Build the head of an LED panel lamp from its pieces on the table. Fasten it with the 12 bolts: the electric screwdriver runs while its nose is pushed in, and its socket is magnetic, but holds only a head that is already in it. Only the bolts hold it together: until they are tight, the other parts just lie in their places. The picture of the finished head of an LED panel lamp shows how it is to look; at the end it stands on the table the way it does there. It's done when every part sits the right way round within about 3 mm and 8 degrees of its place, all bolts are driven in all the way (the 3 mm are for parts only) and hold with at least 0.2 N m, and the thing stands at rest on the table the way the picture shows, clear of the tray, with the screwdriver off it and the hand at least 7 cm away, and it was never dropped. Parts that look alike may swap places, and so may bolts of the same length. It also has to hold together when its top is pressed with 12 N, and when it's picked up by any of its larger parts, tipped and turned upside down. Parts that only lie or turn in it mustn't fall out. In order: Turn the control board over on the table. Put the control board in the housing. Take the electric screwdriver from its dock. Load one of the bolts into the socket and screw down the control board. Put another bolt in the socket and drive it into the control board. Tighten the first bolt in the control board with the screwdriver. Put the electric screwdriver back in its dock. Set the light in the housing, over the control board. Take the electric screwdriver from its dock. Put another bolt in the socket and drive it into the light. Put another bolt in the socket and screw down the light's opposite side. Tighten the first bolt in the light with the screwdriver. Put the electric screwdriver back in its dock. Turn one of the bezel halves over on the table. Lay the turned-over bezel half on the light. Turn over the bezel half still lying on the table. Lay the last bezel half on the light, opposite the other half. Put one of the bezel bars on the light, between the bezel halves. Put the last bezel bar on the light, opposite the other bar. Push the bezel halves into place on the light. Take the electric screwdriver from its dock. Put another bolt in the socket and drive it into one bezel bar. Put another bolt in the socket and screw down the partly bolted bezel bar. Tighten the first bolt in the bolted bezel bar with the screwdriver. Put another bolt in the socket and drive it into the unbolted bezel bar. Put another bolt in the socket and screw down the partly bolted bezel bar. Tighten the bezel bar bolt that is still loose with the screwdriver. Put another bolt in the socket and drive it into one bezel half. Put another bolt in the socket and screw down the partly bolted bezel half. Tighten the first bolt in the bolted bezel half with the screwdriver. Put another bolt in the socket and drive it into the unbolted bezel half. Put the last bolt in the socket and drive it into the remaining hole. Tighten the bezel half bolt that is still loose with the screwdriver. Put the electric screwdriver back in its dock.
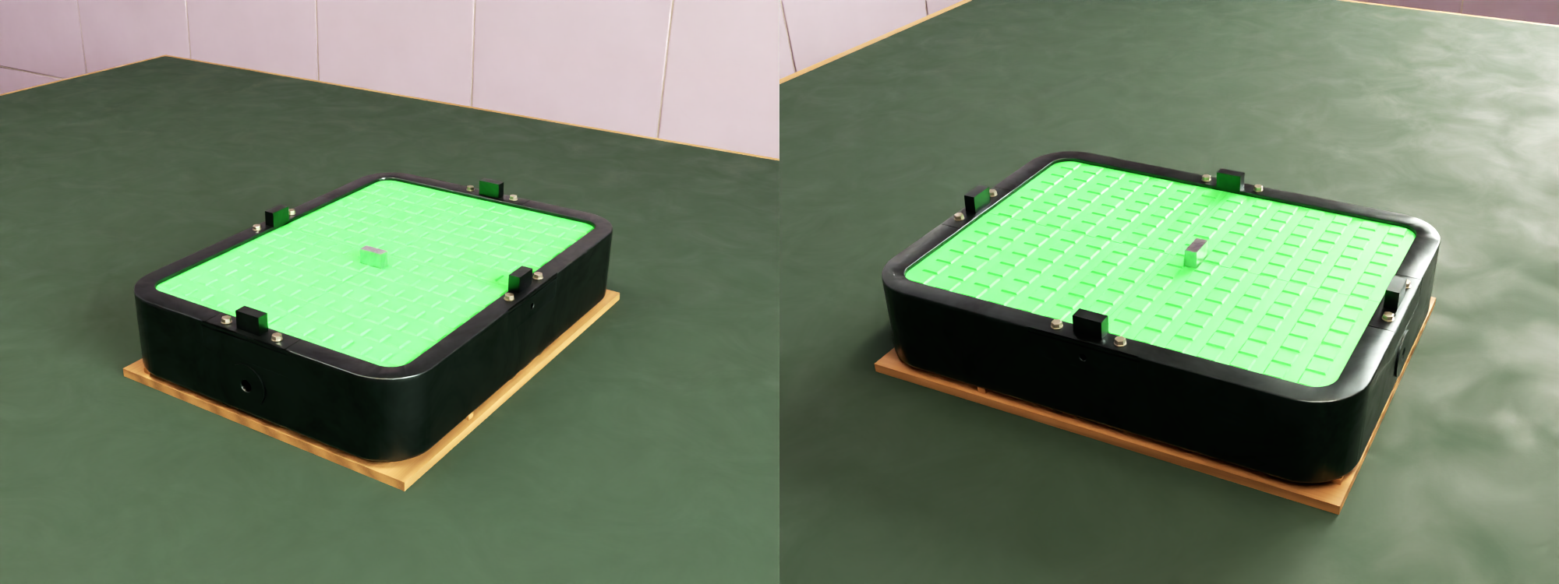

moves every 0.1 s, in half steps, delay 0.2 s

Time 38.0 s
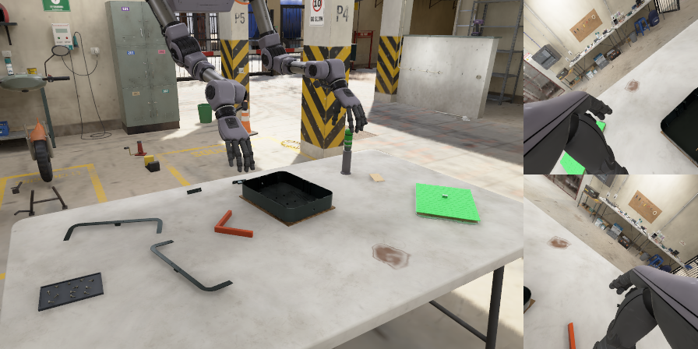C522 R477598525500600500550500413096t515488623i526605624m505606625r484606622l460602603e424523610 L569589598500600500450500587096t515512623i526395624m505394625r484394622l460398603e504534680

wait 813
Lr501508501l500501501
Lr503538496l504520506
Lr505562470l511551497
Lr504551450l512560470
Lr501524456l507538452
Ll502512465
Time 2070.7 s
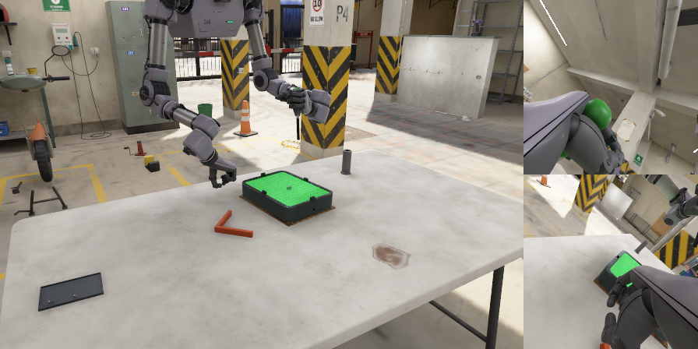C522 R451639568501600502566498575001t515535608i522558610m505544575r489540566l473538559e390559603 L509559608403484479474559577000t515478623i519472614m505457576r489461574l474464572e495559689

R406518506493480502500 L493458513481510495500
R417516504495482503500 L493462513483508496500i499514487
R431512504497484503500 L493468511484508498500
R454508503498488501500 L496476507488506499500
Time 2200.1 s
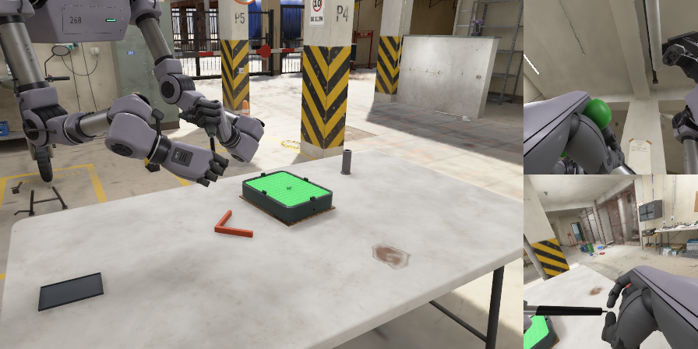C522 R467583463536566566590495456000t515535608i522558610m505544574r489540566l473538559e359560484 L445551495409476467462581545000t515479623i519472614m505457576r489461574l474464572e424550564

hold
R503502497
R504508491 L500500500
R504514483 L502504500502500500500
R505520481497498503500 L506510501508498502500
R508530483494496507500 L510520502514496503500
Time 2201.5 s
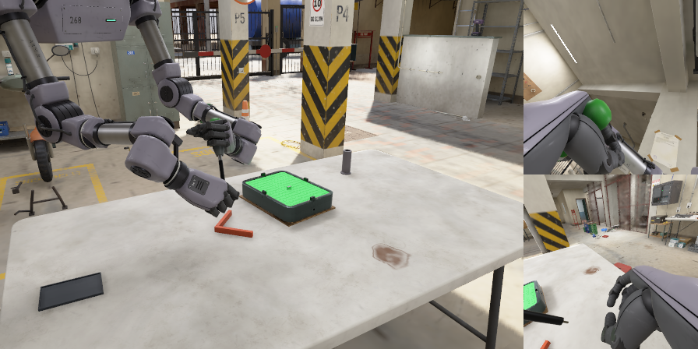C522 R471605460514578560594508468001t516535608i522558610m505544574r489540566l473538559e374555480 L451567496417479449447554565000t515479623i519472614m505457576r489461574l474464572e419555575

R498558508487490519500 L517548504534490512500
R494558507487490519500 L518546502535488510500
R490558508487492519500 L517546504535488510500
R488560507489492520500 L519548507535488510500
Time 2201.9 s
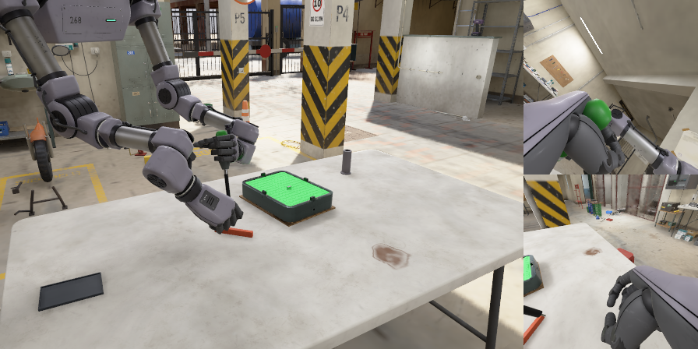C522 R470618461498584554595519474001t516535608i522558610m505544574r489540566l473538559e382552481 L455578496422486438438532571000t515479623i519472614m505457576r489461574l474464572e416557579

R490558508489492520500 L517546504533490510500
R488556507489492518500 L518540500531490510500
R488544507490494514500 L515530499525492508500
R493526504494496509500 L506518499
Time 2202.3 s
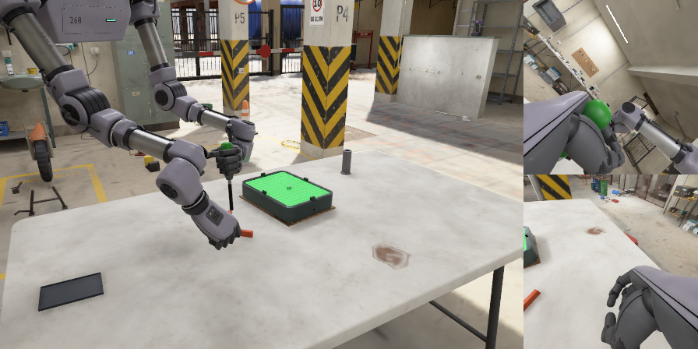C522 R467631463482587547592531478001t516535608i522558610m505544574r489540566l473538559e390547480 L459588497428495430430509571000t515479623i519472614m505457576r489461574l474464572e413558582

L502504499506498499500
hold
hold
L500500500
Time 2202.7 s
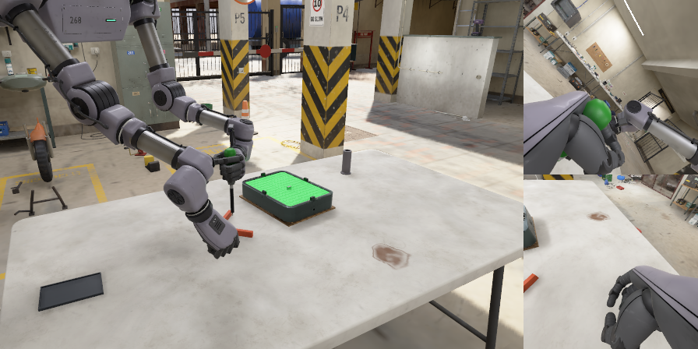C522 R466635463477587543591535479001t516535608i522558610m505544574r489540566l473538559e393545479 L461592497431500428428501569000t515479623i519472614m505457576r489461574l474464572e412558582

hold
hold
hold
hold
hold
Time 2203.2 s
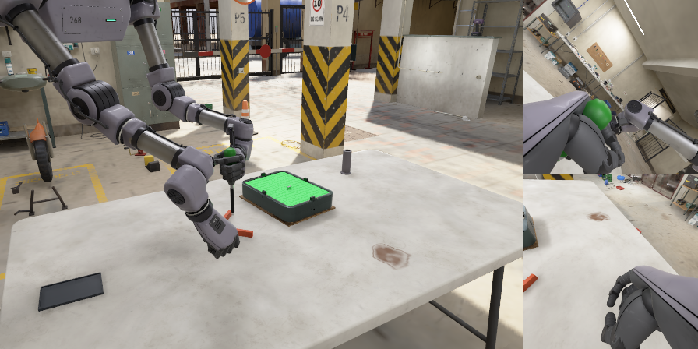C522 R466635463477587543591535479001t516535608i522558610m505544574r489540566l473538559e393545479 L461592497431500428428501569000t515479623i519472614m505457576r489461574l474464572e412558582

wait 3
B500501500
B499507500
R500500500 B497519499
B495532499
Li499515487 B494544498
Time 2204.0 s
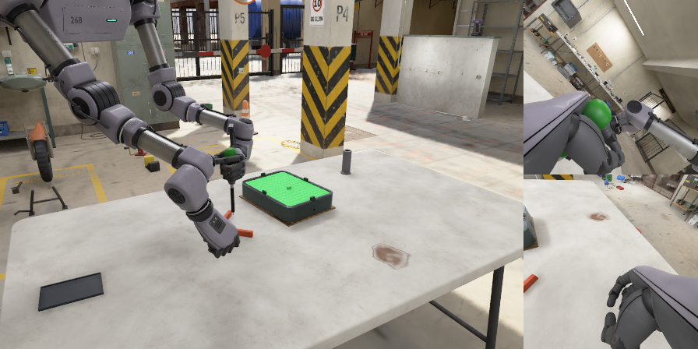C522 R466635465477587543591535478001t516535608i522558610m505544574r489540566l473538559e394545482 L461592499431500428428501569000t515479623i519472614m505457576r489461574l474464572e413558585

B493553498
Li499514487 B492559498
B491563497
B490565497
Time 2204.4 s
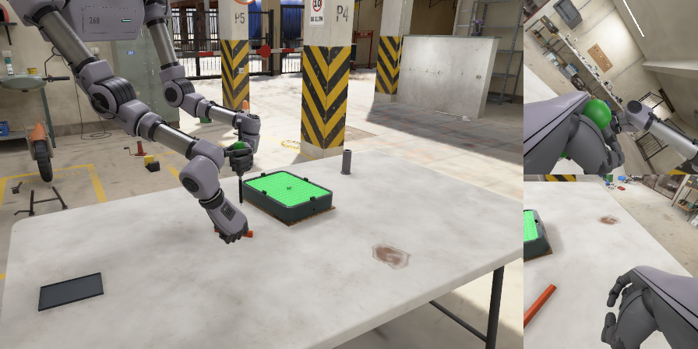C522 R473635486477587543591535478001t516535608i522558610m505544574r489540566l473538559e400545503 L468592520430500428428501570000t515478623i519472614m505457576r489461574l474464572e419558605

Li499515487 B491563497
B492559498
B492553498
B493544498
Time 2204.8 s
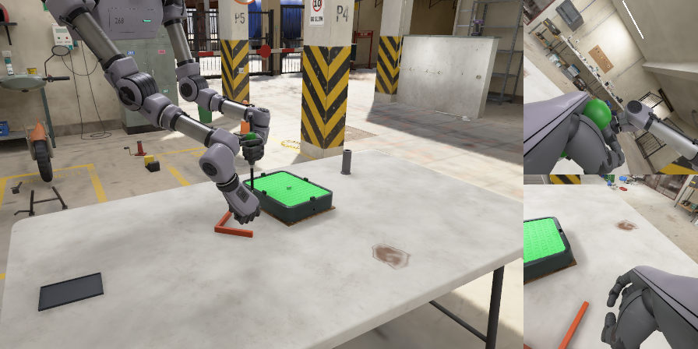C522 R480635511477587544591535477001t516535608i522558610m505544574r489540566l473538559e408545529 L476592545430500429429501570000t515478623i519472614m505457576r489461574l474464572e428558631

B495534498
B497520499
B499508500
hold
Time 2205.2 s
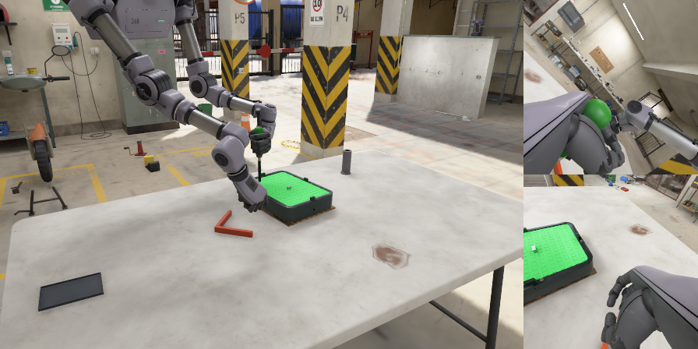C522 R485635526477587544591535477001t516535608i522558610m505544574r489540566l473538559e412545543 L480592560429500429429501571000t515478623i519472614m505457576r489461574l474464572e433558645

hold
hold
hold
hold
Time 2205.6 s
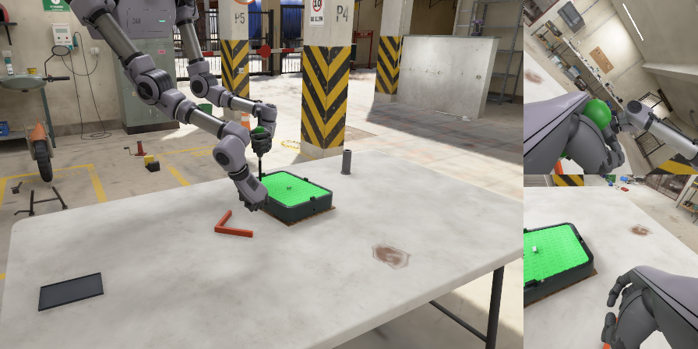C522 R484635526477587544591535477001t516535608i522558610m505544574r489540566l473538559e412545543 L480592559429500429429501571000t515478623i519472614m505457576r489461574l474464572e433558645

hold
hold
hold
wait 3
Li499514487
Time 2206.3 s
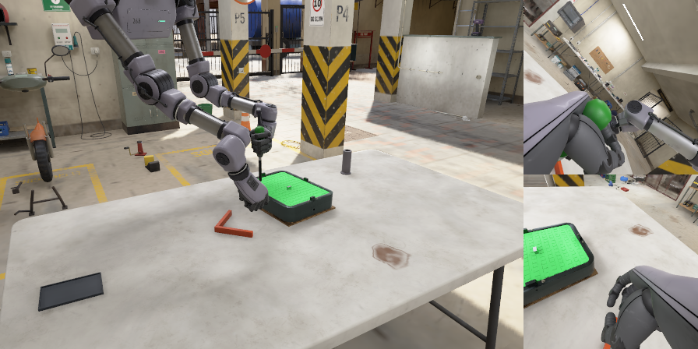C522 R484635526477587544591535477001t516535608i522558610m505544574r489540566l473538559e412545543 L480592560429500429429501571000t515478623i519472614m505457576r489461574l474464572e433558645

hold
hold
Li499515487
hold
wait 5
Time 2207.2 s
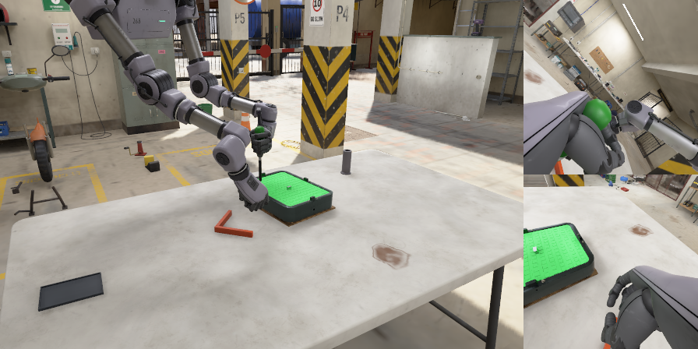C522 R484635526477587544591535477001t516535608i522558610m505544574r489540566l473538559e412545543 L480592560429500429429501571000t515478623i519472614m505457576r489461574l474464572e433558645

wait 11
Li499514487
hold
hold
Li499515487
hold
hold
hold
hold
hold
hold
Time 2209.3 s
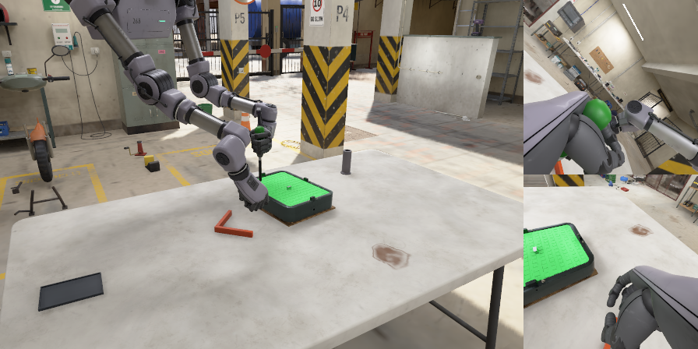C522 R484635526477587544591535477001t516535608i522558610m505544574r489540566l473538559e412545543 L480592560429500429429501571000t515478623i519472614m505457576r489461574l474464572e433558645

hold
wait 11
Li499514487
hold
hold
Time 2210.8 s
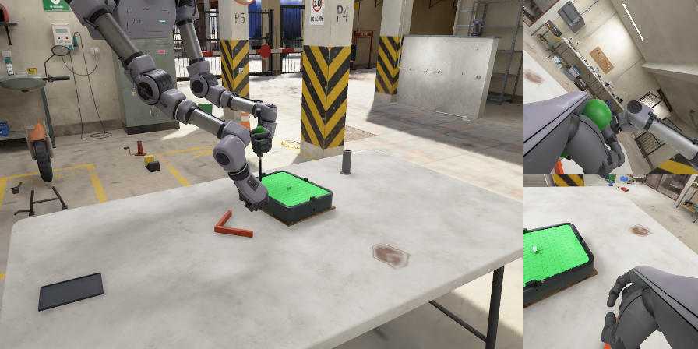C522 R484635526477587544591535477001t516535608i522558610m505544574r489540566l473538559e412545543 L480592560429500429429501571000t515479623i519472614m505457576r489461574l474464572e433558645

Li499515487
hold
hold
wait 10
L500502500
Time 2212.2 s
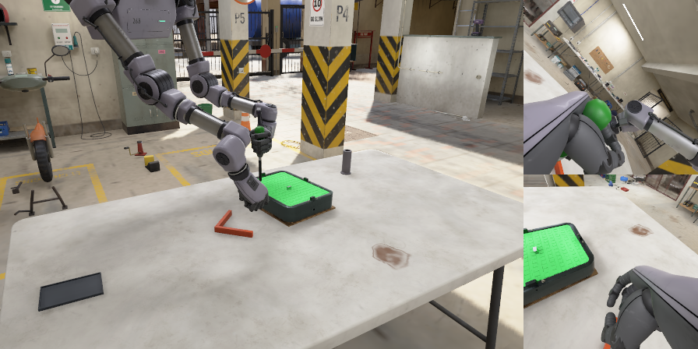C522 R484635526477587544591535477001t516535608i522558610m505544574r489540566l473538559e412545543 L480592560429500429429501571000t515478623i519472614m505457576r489461574l474464572e433558645

L499508498
L499516498
L499520498500500498500
L500522500
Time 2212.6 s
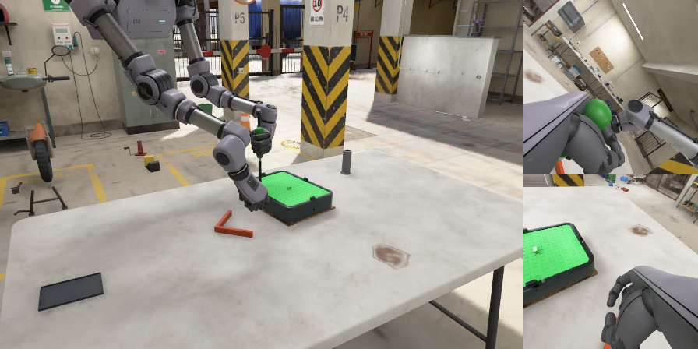C522 R484635526477587544591535477001t516535608i522558610m505544574r489540566l473538559e412545543 L480593559429500429429501571000t515478623i519472614m505457576r489461574l474464572e434558645

L500522500
L500518498i499514487
L500512498
hold
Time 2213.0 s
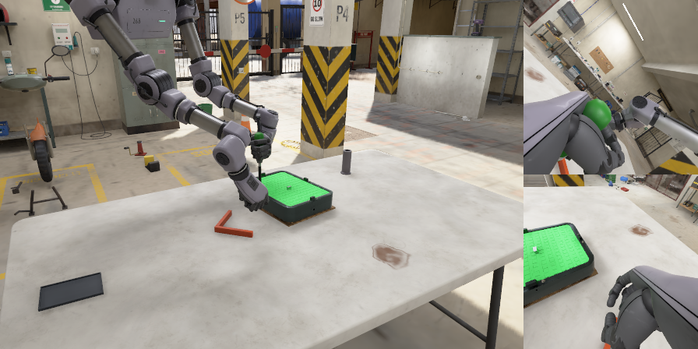C522 R485635526477587544591535477001t516535608i522558610m505544574r489540566l473538559e412545543 L480598559429500429429501571000t515479623i519472614m505457576r489461574l474464572e437557643

Li499515487
L500500500502500499500
hold
hold
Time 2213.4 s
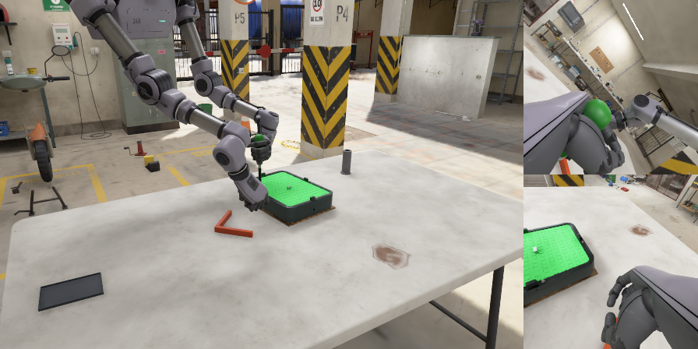C522 R484635526477587544591535477001t516535608i522558610m505544574r489540566l473538559e412545543 L480599559429500429429501571000t515478623i519472614m505457576r489461574l474464572e437557643

hold
hold
L502500500
hold
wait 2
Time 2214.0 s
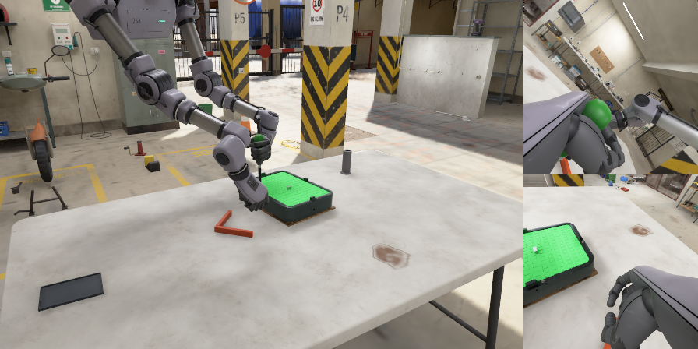C522 R485635526477587544591535477001t516535608i522558610m505544574r489540566l473538559e412545543 L480599559429500429429501571000t515478623i519472614m505457576r489461574l474464572e437557643

hold
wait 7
Li499514487
hold
hold
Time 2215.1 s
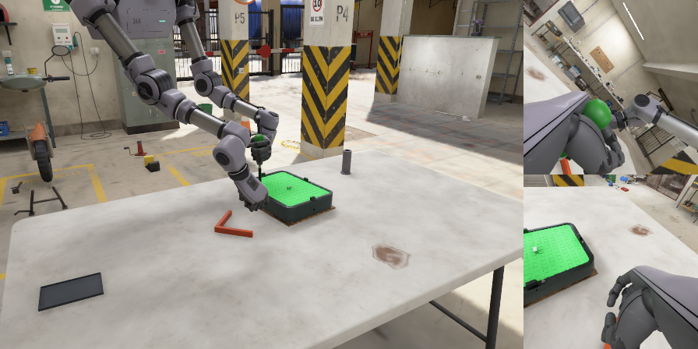C522 R484635526477587544591535477001t516535608i522558610m505544574r489540566l473538559e412545543 L480599559429500429429501571000t515479623i519472614m505457576r489461574l474464572e437557643

Li499515487
hold
hold
hold
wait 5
